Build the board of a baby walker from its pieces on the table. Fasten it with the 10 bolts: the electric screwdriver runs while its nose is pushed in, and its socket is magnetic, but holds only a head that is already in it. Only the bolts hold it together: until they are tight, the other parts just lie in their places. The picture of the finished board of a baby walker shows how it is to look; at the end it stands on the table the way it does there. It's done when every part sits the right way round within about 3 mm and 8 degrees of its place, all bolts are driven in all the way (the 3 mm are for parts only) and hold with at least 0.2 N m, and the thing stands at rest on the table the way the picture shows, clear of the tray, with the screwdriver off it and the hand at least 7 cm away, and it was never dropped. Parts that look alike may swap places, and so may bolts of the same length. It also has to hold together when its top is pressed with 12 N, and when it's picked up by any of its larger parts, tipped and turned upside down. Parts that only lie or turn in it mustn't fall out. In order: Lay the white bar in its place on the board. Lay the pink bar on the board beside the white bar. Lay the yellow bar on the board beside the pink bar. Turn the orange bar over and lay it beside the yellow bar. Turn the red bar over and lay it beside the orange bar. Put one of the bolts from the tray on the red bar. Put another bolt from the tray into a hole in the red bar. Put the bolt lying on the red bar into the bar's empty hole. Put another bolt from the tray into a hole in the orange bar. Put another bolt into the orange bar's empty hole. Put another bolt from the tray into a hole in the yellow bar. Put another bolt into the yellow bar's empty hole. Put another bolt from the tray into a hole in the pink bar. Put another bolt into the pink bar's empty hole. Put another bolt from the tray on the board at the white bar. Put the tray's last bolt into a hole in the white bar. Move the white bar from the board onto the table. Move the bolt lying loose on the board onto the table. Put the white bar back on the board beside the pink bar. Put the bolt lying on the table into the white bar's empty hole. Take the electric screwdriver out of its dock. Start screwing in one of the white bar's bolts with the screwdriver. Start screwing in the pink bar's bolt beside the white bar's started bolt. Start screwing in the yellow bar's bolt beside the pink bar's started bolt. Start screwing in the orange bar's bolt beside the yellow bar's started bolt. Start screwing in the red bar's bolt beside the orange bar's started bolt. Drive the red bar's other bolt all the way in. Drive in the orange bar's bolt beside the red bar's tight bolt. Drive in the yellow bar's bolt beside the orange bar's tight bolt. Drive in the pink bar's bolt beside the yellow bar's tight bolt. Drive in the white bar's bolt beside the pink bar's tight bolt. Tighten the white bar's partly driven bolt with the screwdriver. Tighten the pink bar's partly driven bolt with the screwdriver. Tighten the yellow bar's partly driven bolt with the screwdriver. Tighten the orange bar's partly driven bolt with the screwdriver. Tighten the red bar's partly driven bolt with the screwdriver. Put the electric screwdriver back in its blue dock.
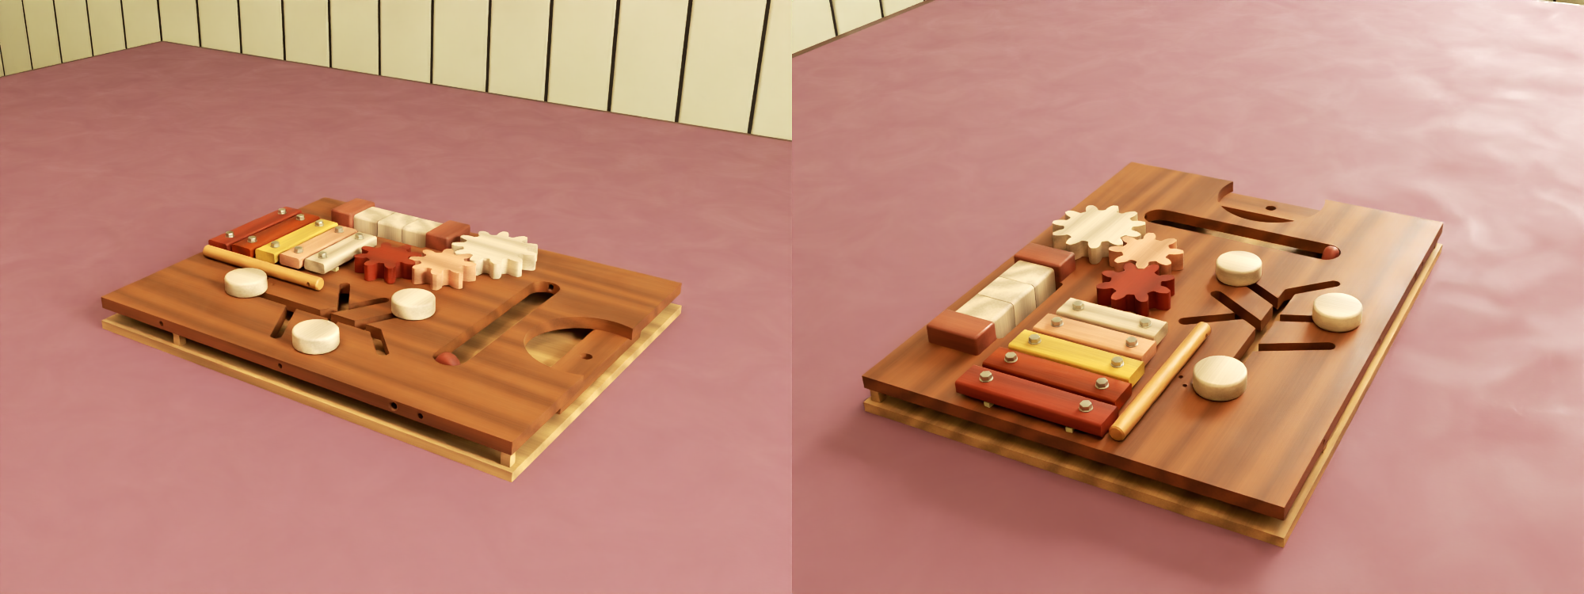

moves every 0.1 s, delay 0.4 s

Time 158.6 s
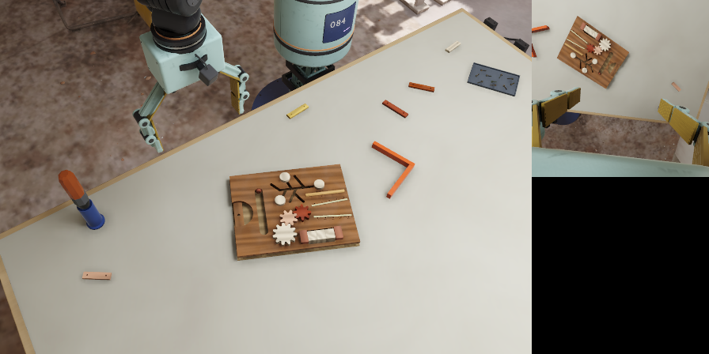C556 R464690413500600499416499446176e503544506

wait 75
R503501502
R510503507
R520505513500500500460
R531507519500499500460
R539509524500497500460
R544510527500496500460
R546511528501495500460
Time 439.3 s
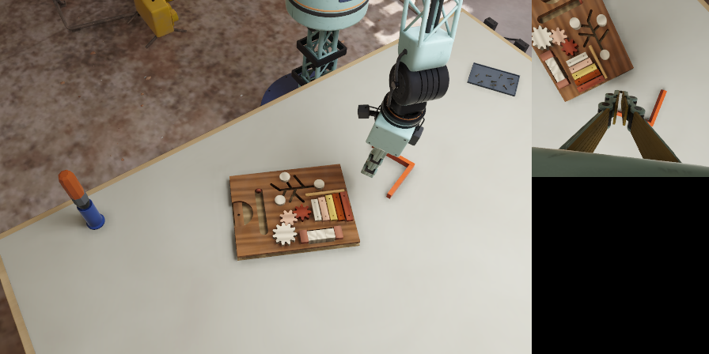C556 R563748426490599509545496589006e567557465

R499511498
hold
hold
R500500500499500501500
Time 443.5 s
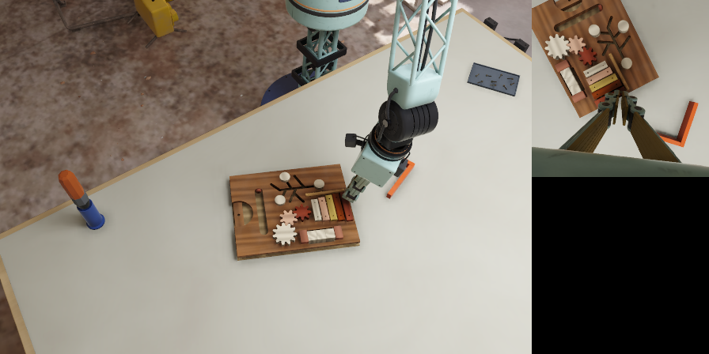C556 R553759416482598509546500589006e565570459

R500501500
hold
hold
hold
hold
hold
hold
hold
hold
R500502500
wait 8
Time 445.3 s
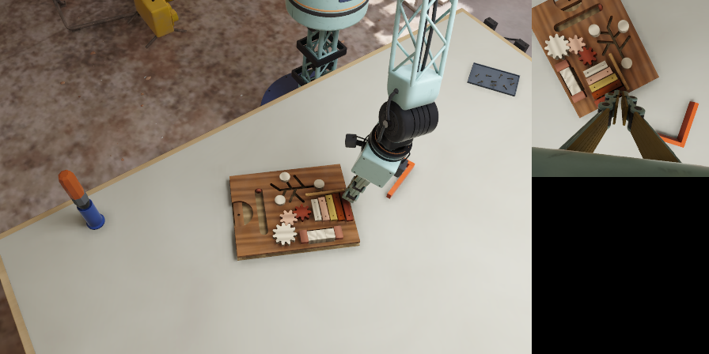C556 R553759416482598509546500589006e565570458

hold
hold
hold
hold
hold
hold
hold
hold
R500502500
hold
hold
hold
hold
hold
hold
hold
R500502500
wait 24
R499502500
hold
R499502500500500499505
hold
hold
hold
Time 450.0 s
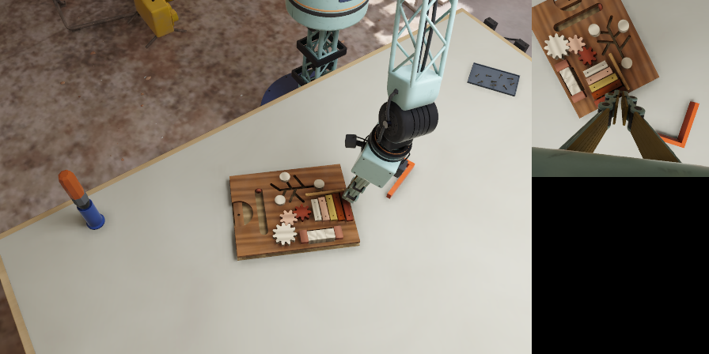C556 R553759416482598509546500589006e565570458

hold
hold
hold
hold
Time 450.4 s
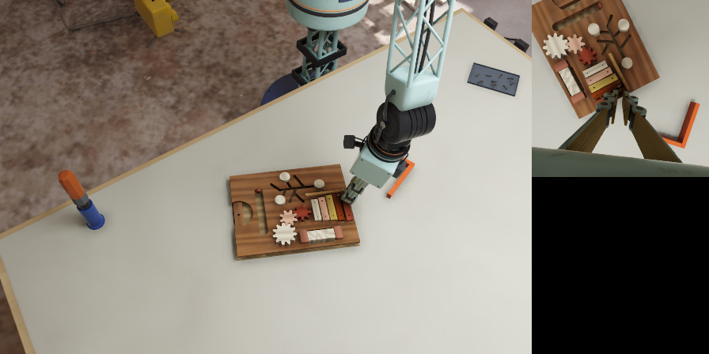C556 R553760416483598509546499589011e564571458

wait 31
R501496501
R503488503
R510483509500500500539
R522485522500500498500
R532492532500499496500
R536495537499498492500
R535498537500498490500
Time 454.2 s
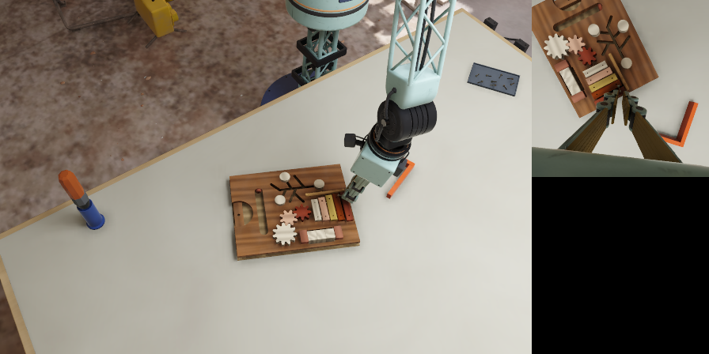C556 R553758416483598509546500589011e564569459

R530499534500498488500
R526500529500498488500
R522500524500498489500
R519500520501499490500
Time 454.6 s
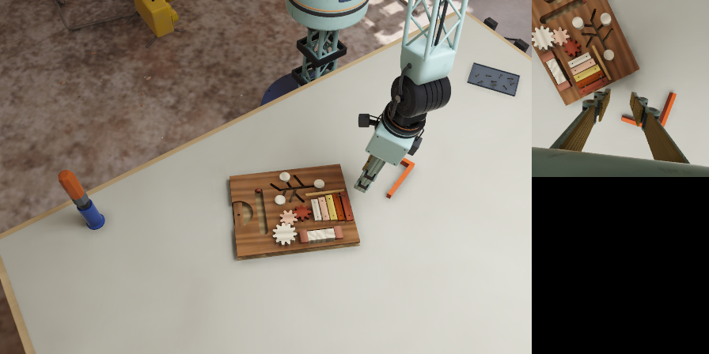C556 R565754427488599507544499590050e570560464

R516501517501499491500
R514501516501499492500
R514500514500499492500
R514500513500499493500
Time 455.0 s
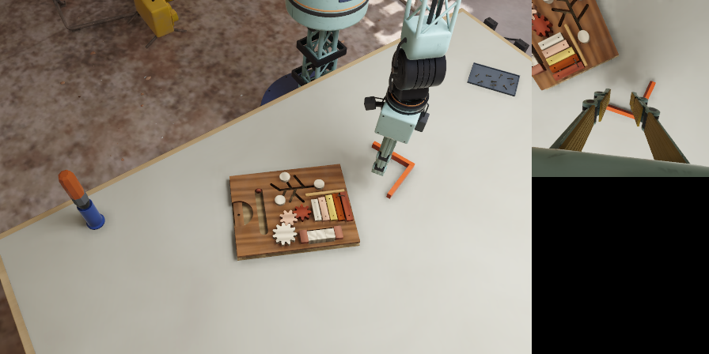C556 R575753438499600504541496591050e572555467

R513500511500499493500
R514501512500499494500
R513501512499499494500
R514500514499499493500
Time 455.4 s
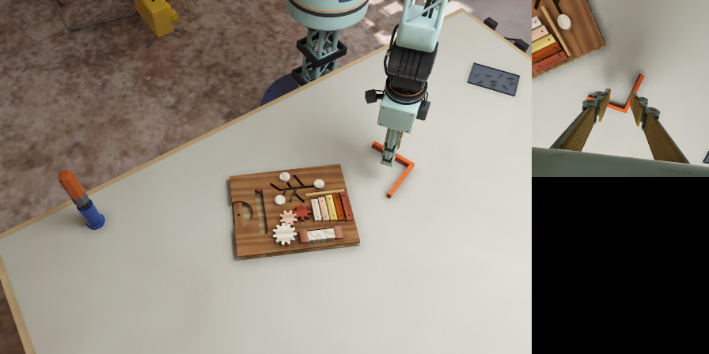C556 R581753445509600504539493592050e571554467

R514500515499499493500
R516500516499498492500
R520500520499498491500
R523500524499498490500
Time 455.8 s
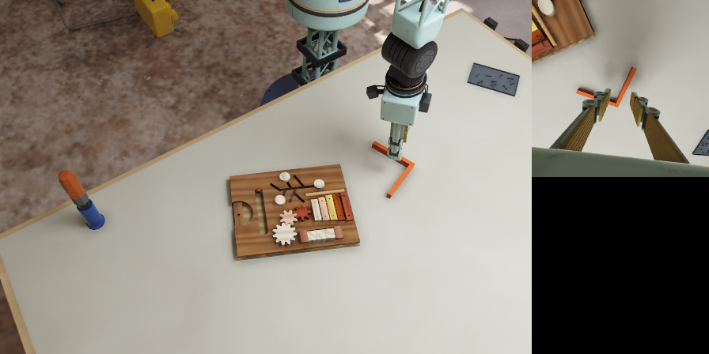C556 R587754451517599503537491592050e571554467

R529500530498498488500
R534501534497497485500
R537501536496497484500
R538501537496497483500
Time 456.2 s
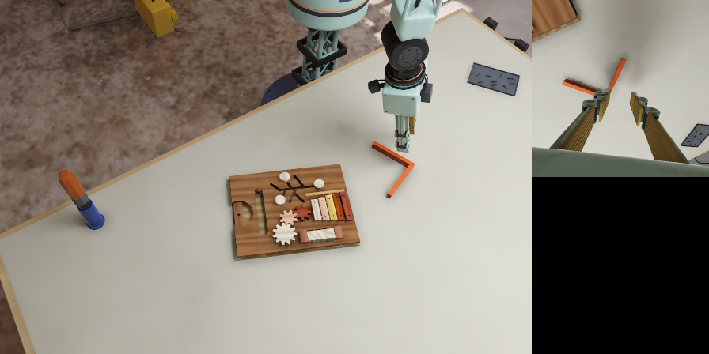C556 R593753457524597502534490593050e571554467

R539501539497497483500
R538501540497497482500
R538501541496497482500
R539501542496497482500
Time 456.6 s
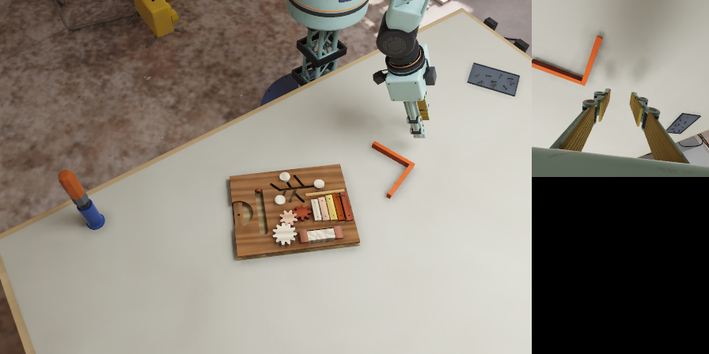C556 R605754469539592499530488595050e574559465

R541501543496497482500
R541502543496497481500
R541502543495498481500
R540503542495498481500
